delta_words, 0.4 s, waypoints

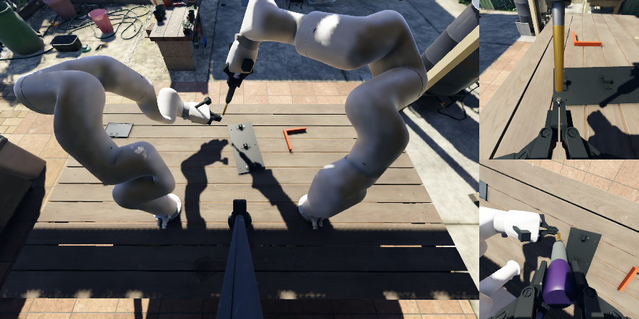R -20 478 621, -33 94 -5, 87 32 37, 34. L -121 688 601, 86 50 14, 17 0 -99, 2. Camera 788, 0 89 46, 100 0 0

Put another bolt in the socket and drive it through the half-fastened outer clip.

R up 1 tipaway 0 close 34 L right 3 up 1 tipaway 0 close 2
